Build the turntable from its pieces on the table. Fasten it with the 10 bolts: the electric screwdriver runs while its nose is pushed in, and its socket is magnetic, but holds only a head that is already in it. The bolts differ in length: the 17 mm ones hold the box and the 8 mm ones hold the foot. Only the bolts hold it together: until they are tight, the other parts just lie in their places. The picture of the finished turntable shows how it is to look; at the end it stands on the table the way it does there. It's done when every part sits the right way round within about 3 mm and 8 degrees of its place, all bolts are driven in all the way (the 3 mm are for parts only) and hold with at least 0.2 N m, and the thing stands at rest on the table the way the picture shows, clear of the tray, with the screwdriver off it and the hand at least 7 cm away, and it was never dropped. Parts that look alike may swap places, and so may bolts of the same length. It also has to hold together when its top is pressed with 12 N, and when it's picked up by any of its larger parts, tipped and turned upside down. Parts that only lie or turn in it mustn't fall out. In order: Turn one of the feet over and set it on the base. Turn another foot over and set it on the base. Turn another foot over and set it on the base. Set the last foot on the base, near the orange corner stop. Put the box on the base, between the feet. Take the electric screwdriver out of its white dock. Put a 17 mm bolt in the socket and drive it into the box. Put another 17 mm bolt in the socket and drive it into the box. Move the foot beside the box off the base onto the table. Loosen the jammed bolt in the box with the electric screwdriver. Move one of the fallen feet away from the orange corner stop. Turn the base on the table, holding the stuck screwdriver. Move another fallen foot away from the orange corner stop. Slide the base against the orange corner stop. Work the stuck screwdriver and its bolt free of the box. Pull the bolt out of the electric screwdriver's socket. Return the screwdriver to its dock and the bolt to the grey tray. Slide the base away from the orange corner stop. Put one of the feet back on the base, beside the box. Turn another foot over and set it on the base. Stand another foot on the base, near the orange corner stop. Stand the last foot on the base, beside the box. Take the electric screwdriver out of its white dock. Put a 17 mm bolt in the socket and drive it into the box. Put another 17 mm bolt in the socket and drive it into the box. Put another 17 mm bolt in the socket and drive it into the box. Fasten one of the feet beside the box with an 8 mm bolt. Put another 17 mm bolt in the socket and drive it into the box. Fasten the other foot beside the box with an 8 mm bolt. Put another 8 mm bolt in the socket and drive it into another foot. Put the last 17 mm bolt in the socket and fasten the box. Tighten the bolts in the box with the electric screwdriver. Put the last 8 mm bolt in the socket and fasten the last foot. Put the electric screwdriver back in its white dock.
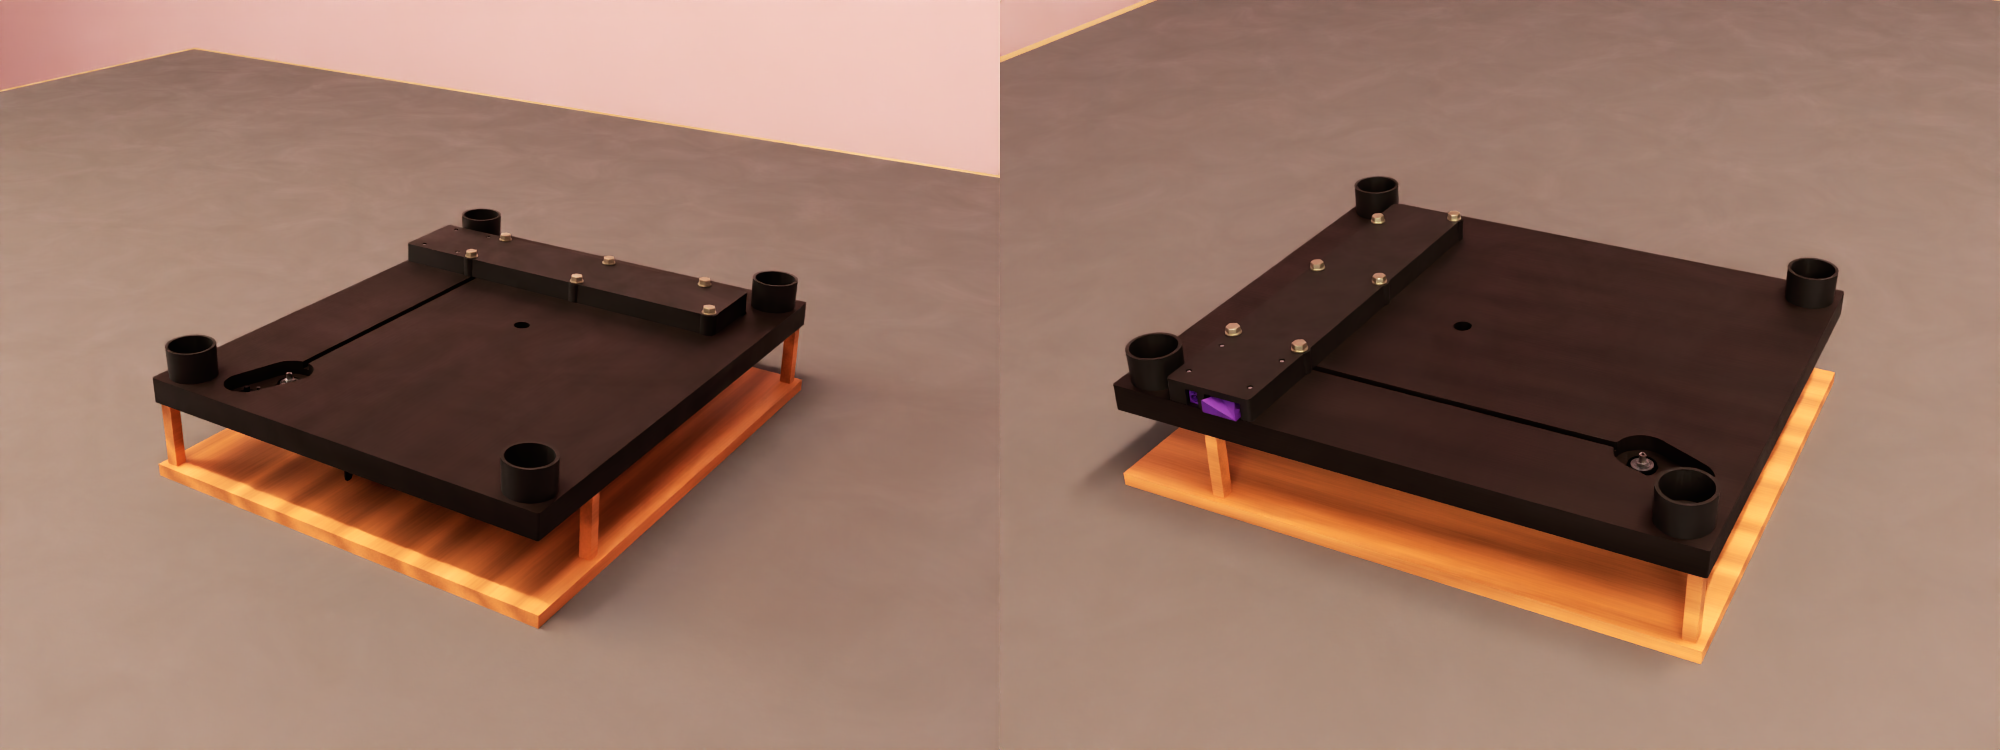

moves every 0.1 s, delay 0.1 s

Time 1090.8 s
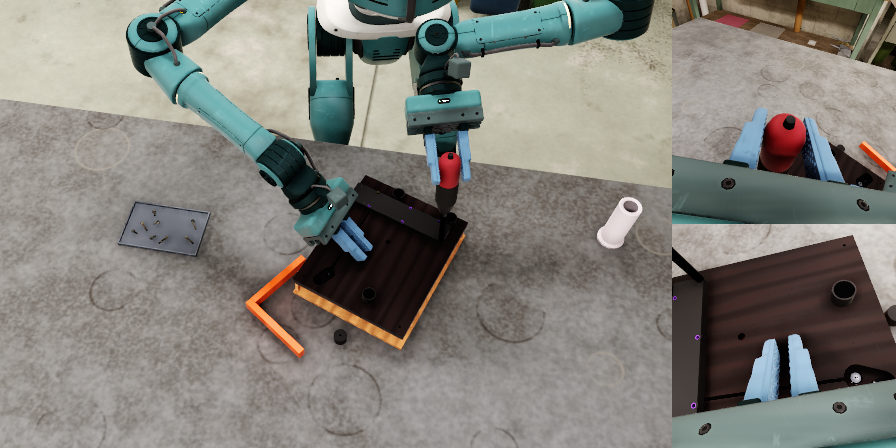C557 R514753398561570464451497413011e426700466 L545704399508538408400509495034e613678464

L494503507501501498500
L494503506501501498500
hold
hold
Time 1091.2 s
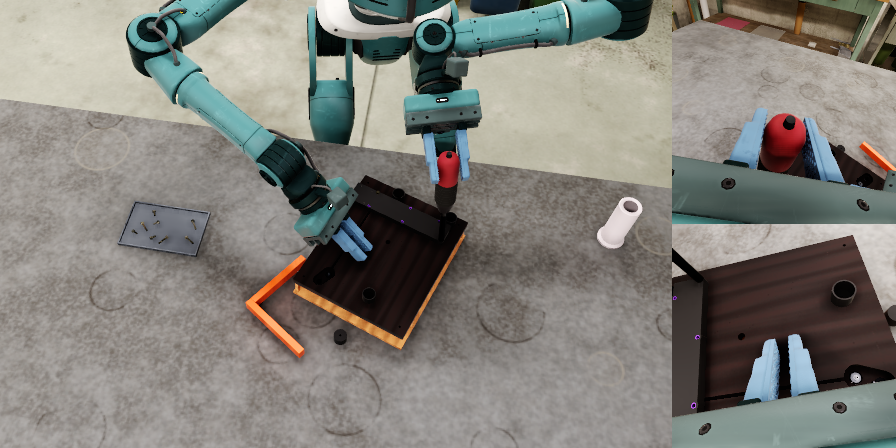C557 R514753398561570464451498413011e426700466 L545704399508537407401509495034e612677464

hold
hold
hold
hold
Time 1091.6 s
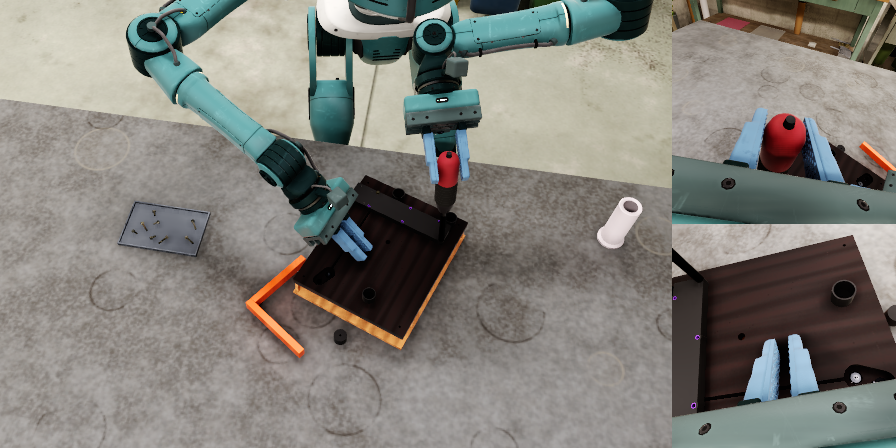C557 R514753398561570464451498413011e426700466 L545704399508537407401509495034e612677464

hold
hold
hold
hold
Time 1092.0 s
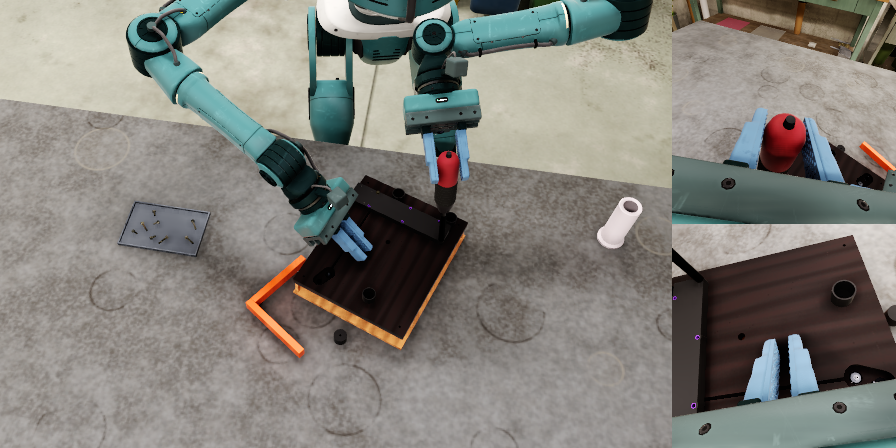C557 R514753398561570464451498413011e426700466 L545704399508537407401509495034e612677464

hold
hold
hold
hold
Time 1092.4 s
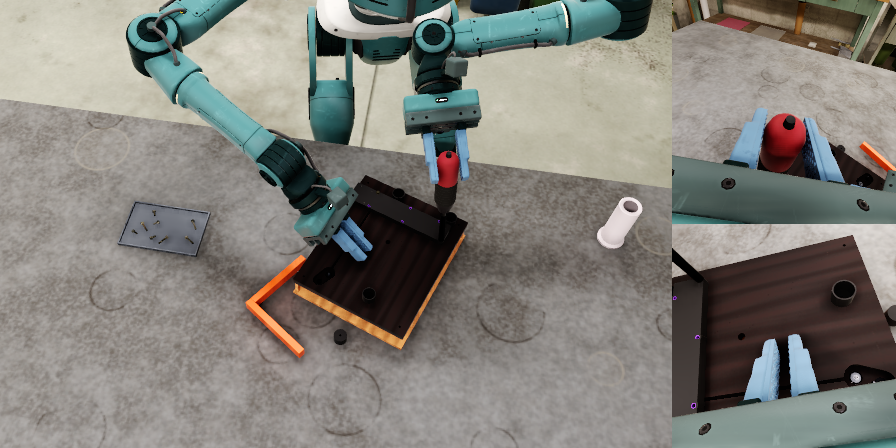C557 R514753398561570464451498413011e426700466 L545704399508537407401509495034e612677464

hold
hold
hold
hold
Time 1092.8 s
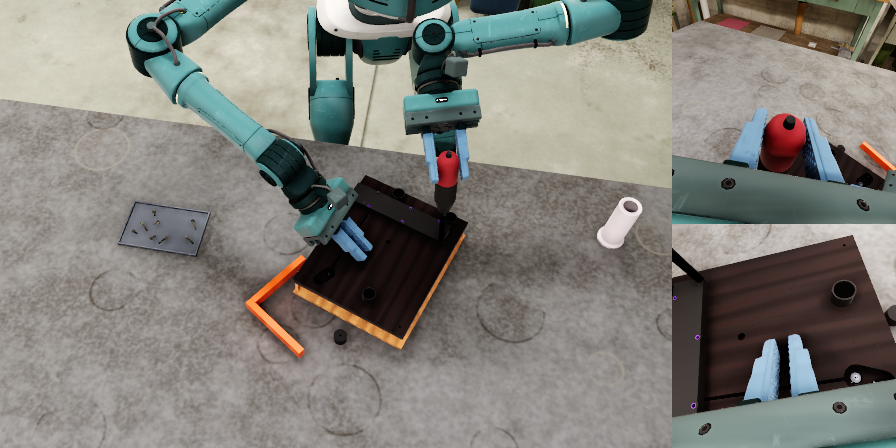C557 R514753398561570464451498413011e426700466 L545704399508537407401510495034e612677464

hold
hold
hold
hold
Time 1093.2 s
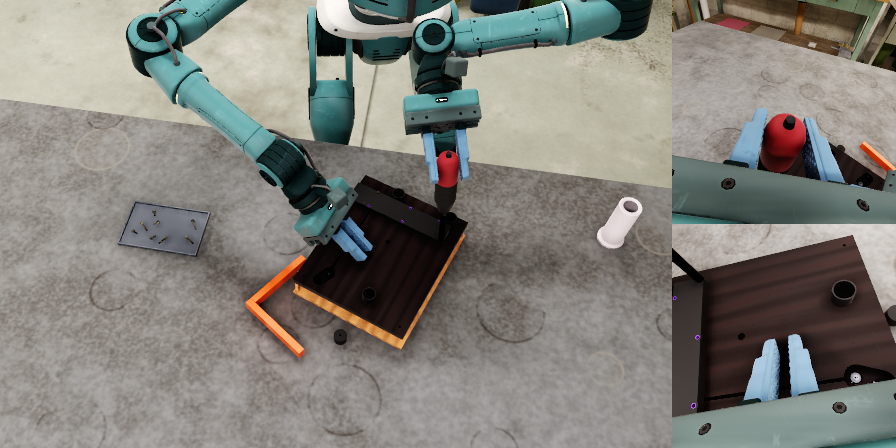C557 R514753398561570464451497413011e426700466 L545704399508537407401509495034e612677464

hold
hold
hold
hold
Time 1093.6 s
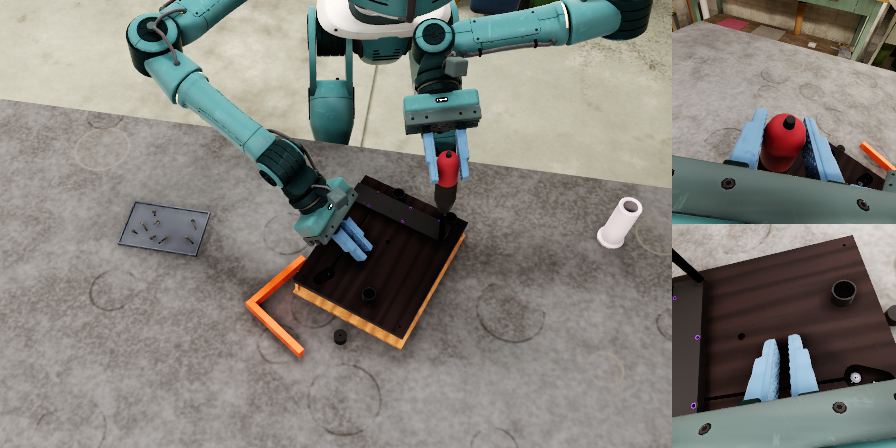C557 R514753398561570464451497413011e426700466 L545704399508537407401509495034e612677464

hold
hold
hold
hold
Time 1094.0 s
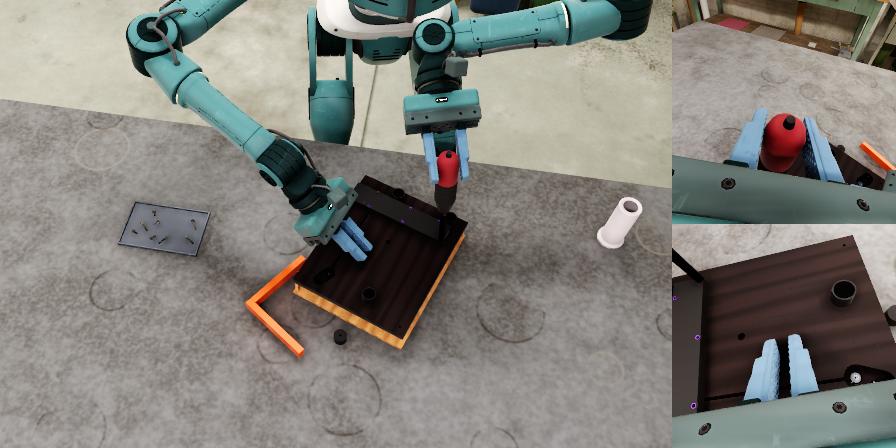C557 R514753398561570464451497413011e426700466 L545704399508537407401509495034e612677464

hold
hold
hold
hold
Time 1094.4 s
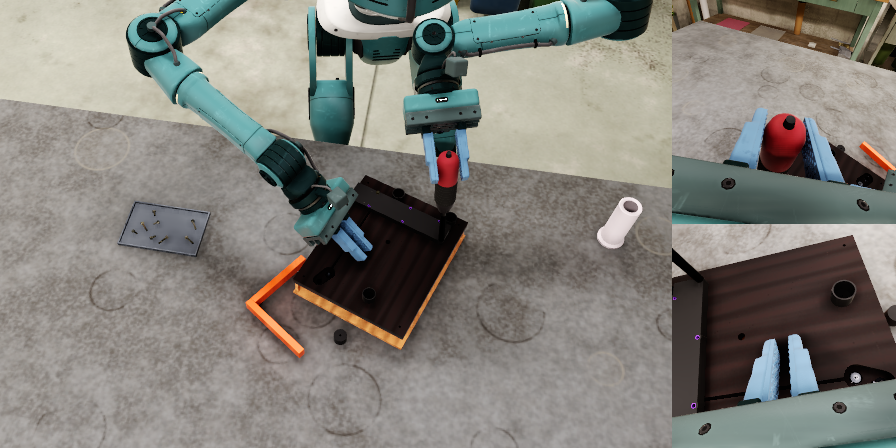C557 R514753398561570464451497413011e426700466 L545704399508537407401509495034e612677464

hold
hold
hold
hold
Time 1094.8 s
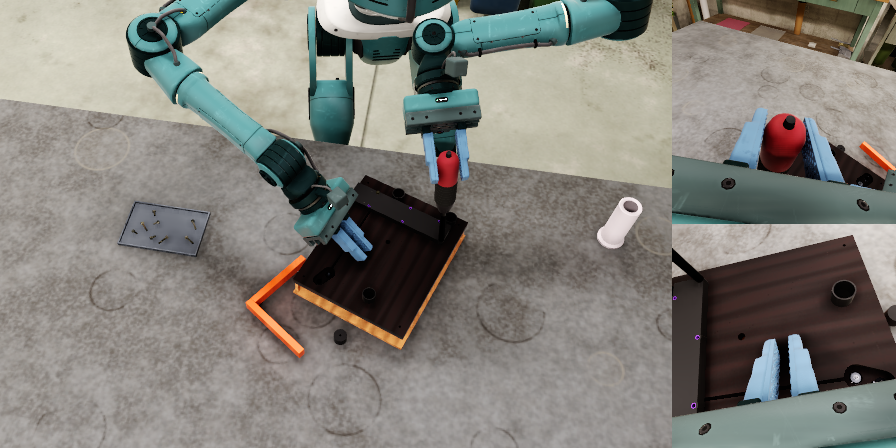C557 R514753398561570464451497413011e426700466 L545704399508537407401509495034e612677464

hold
hold
hold
hold
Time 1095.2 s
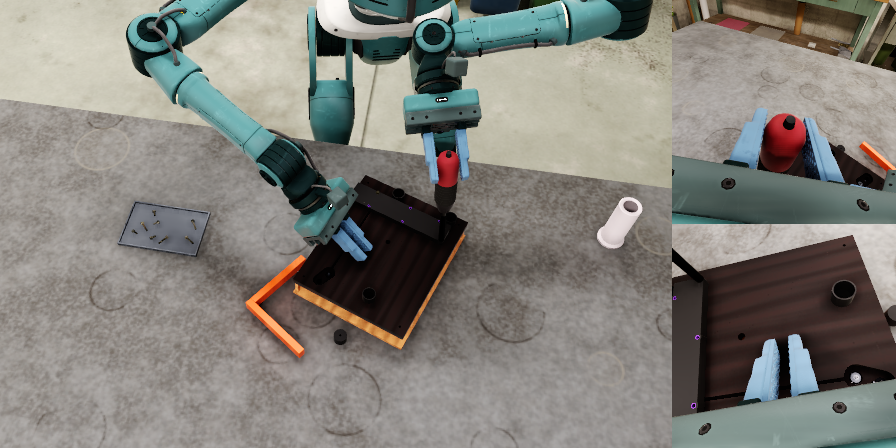C557 R514753398561570464451497413011e426700466 L545704399508537407401509495034e612677464

hold
hold
hold
hold
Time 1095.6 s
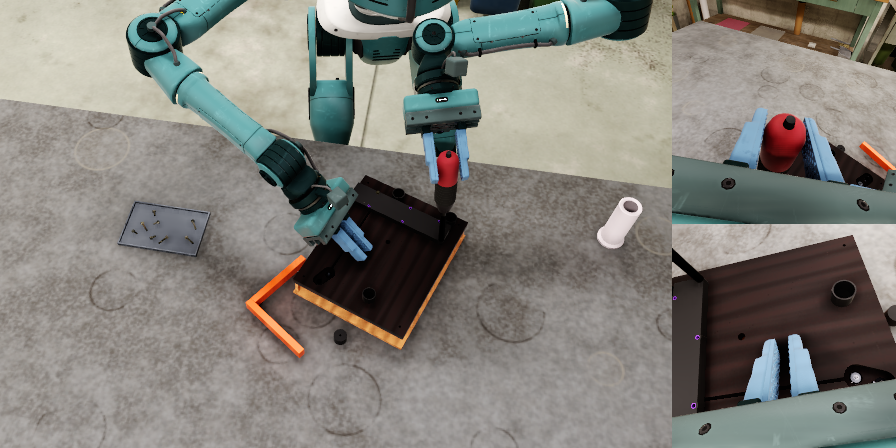C557 R514753398561570464451498413011e426700466 L545704399508537407401510495034e612677464

hold
hold
hold
hold
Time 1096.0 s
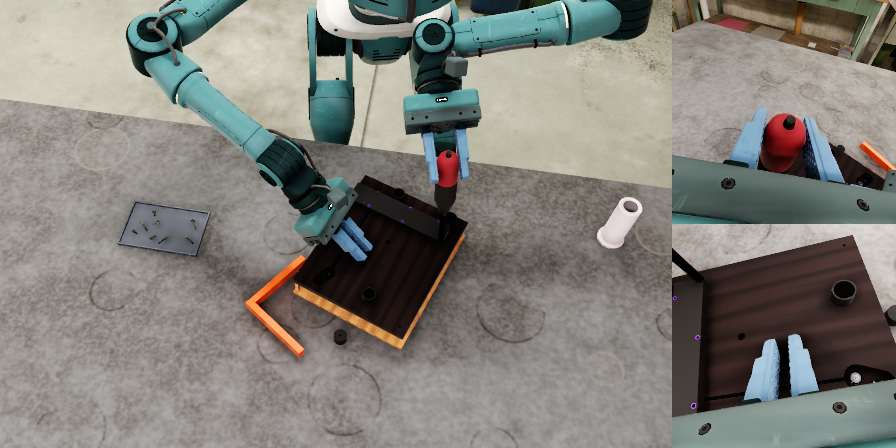C557 R514753398561570464451497413011e426700466 L545704399508537407401509495034e612677464

hold
hold
hold
hold
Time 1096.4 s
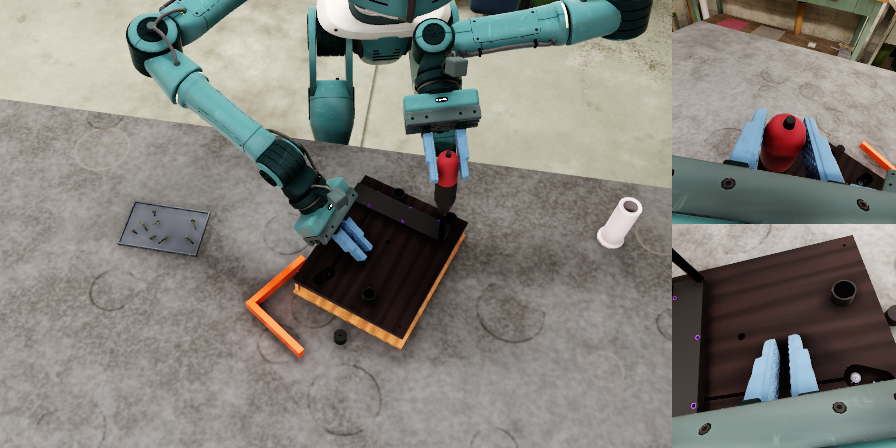C557 R514753398561570464451497413011e426700466 L545704399508537407401509495034e612677464

hold
hold
hold
hold
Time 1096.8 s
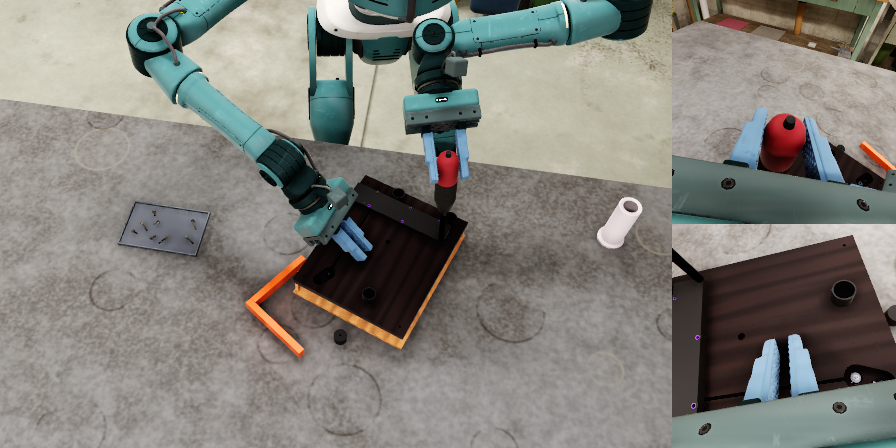C557 R514753398561570464451497413011e426700466 L545704399508537407401510495034e612677464

hold
hold
hold
hold
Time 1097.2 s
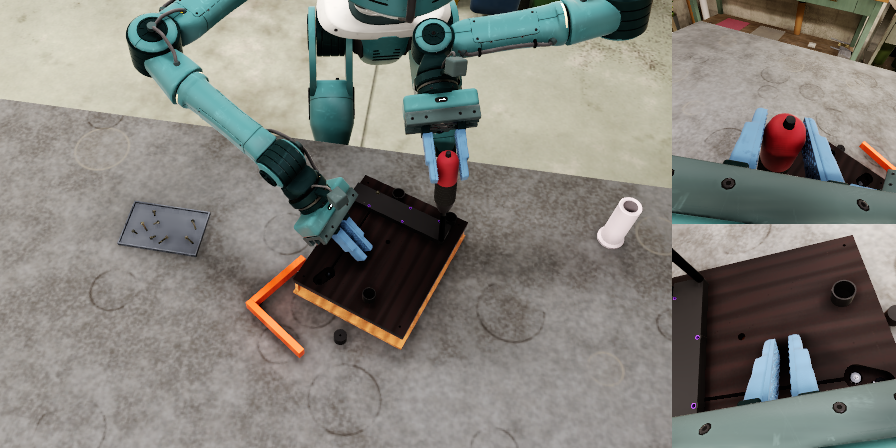C557 R514753398561570464451497413011e426700466 L545704399508537407401510495034e612677464

hold
hold
hold
hold
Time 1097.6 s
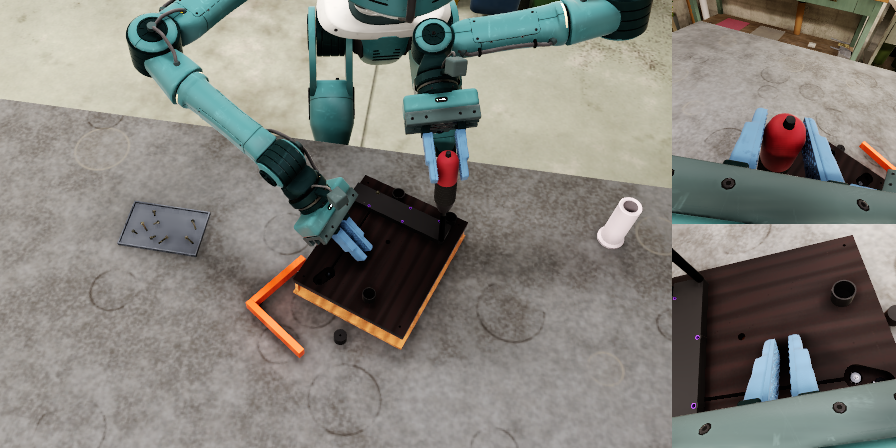C557 R514753398561570464451497413011e426700466 L545704399508537407401510495034e612677464

hold
hold
hold
hold
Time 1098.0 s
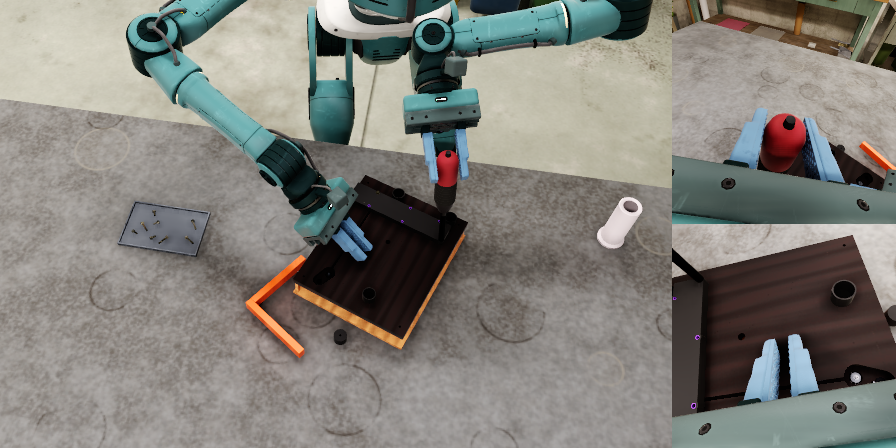C557 R514753398561570464451497413011e426700466 L545704399508537407401510495034e612677464

hold
hold
hold
hold
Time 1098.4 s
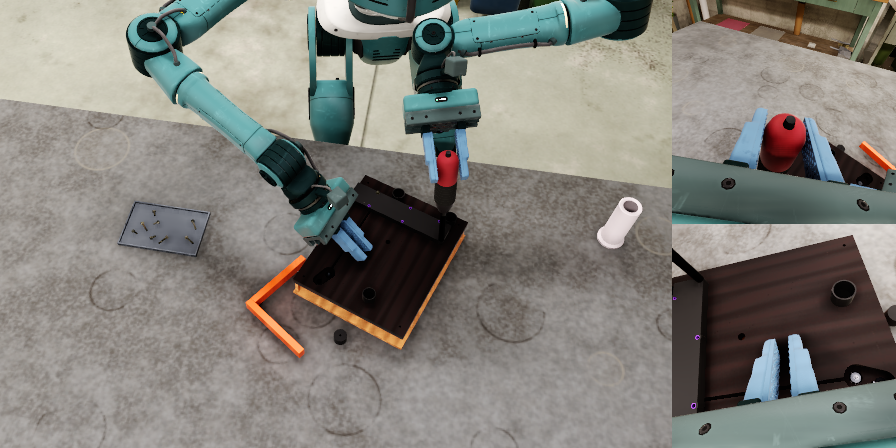C557 R514753398561570464451497413011e426700466 L545704399508537407401510495034e612677464

hold
hold
hold
hold
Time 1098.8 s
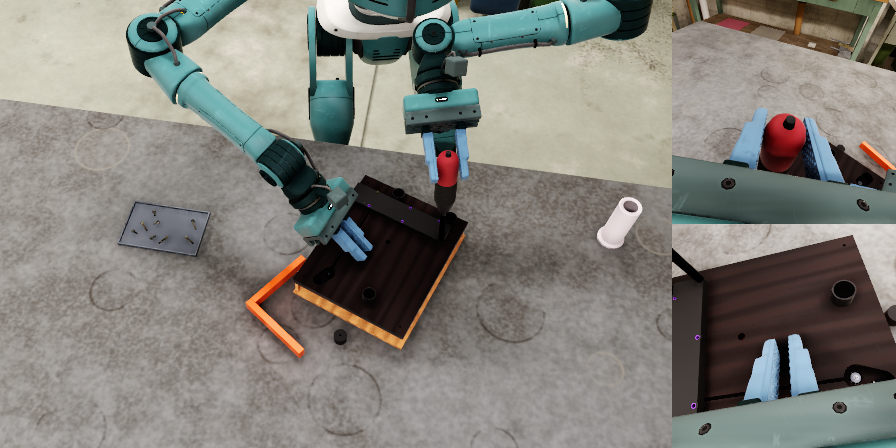C557 R514753398561570464451497413011e426700466 L545704399508537407401510495034e612677464

hold
hold
hold
hold
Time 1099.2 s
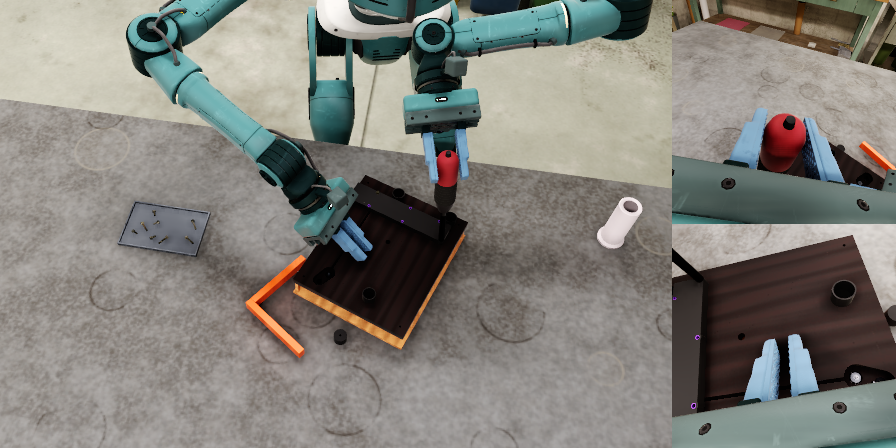C557 R514753398561570464451497413011e426700466 L545704399508537407401509495034e612677464

hold
hold
hold
hold
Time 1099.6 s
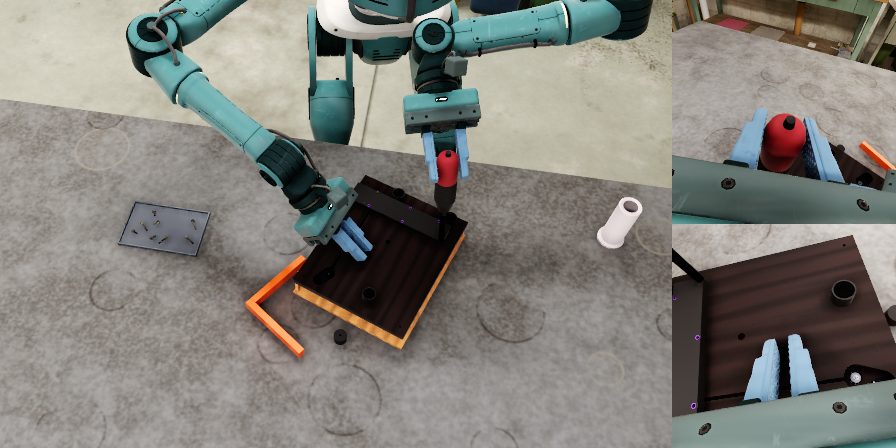C557 R514753398561570464451497413011e426700466 L545704399508537407401509495034e612677464

hold
hold
hold
hold
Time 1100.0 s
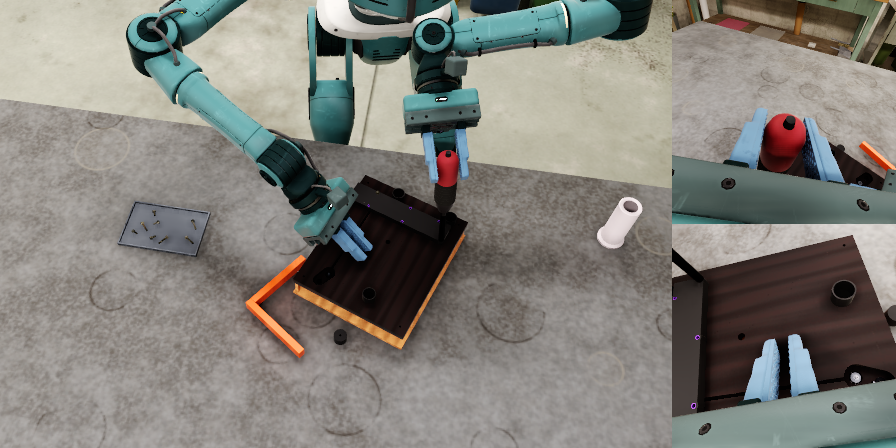C557 R514753398561570464451497413011e426700466 L545704399508537407401510495034e612677464

hold
hold
hold
hold
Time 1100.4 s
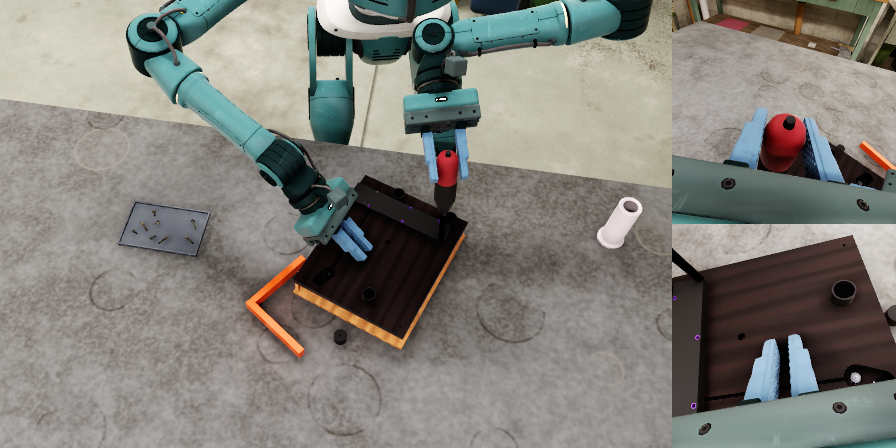C557 R514753398561570464451497413011e426700466 L545704399508537407401510495034e612677464

hold
hold
hold
hold
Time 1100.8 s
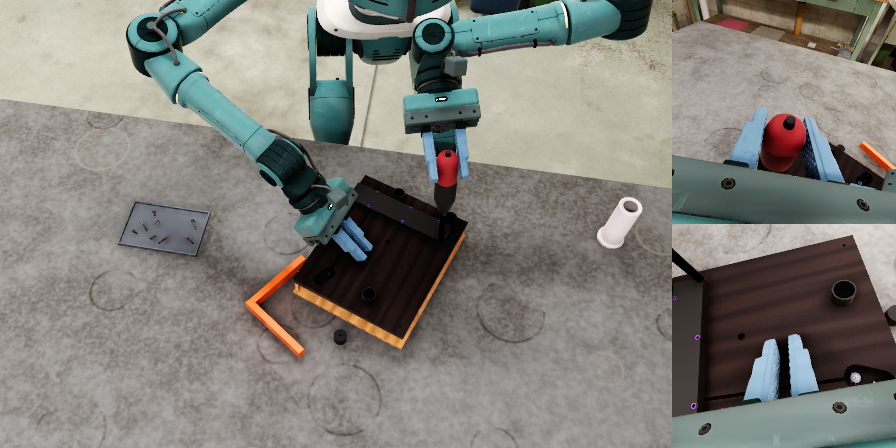C557 R514753398561570464451497413011e426700466 L545704400508537407401510495034e612677464

hold
hold
hold
hold
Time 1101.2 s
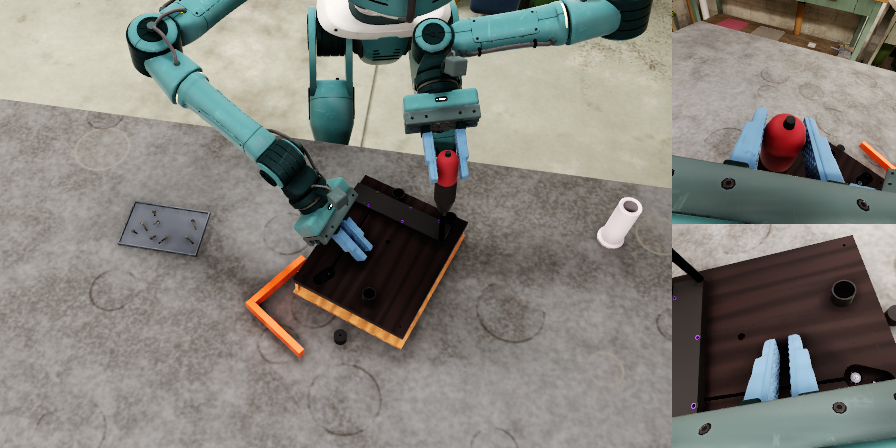C557 R514753398561570464451497413011e426700466 L545704400508537407401510495034e612677464

hold
hold
hold
hold
